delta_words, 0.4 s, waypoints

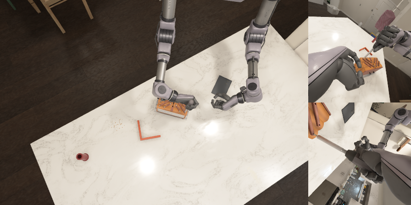R 209 1086 265, 48 26 -83, 85 9 52, 0, tips 65 96 78, 20 32 76, 5 29 63, -10 28 59, -27 39 71. L 336 1156 372, -75 44 50, 45 -22 87, 1, tips 16 -35 108, 22 -58 110, 5 -44 74, -11 -40 66, -27 -38 59. Base. Camera 1358, 0 96 29, 100 0 0

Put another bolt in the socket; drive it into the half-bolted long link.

R down 6 near 2 tipaway 0t500499502i500500494m500502496r500501496l500500498 L left 1 up 1 open 1t500500500i500500500m500500499r500500500l500500499 B500500500
